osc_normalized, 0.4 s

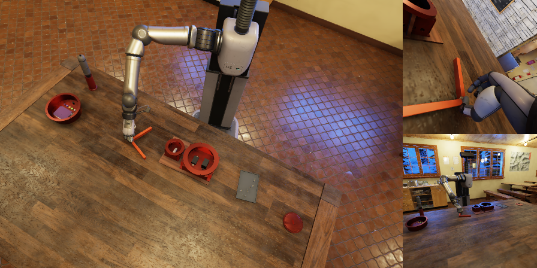R 463 -433 38, 4 1 -100, 100 6 4, 5, tips 15 27 91, 15 51 92, 5 37 62, -8 34 55. Base. Camera 1067 -116 1168, -52 1 -85, -14 99 10

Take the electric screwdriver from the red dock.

[-0.004, 0.001, 0.006, 0.000, 0.000, 0.000, 0.81, 0.001, -0.020, 0.025, -0.006, 0.033, 0.038, 0.000, 0.000, 0.025, 0.000, -0.006, 0.010, 0.000, 0.000, 0.000]
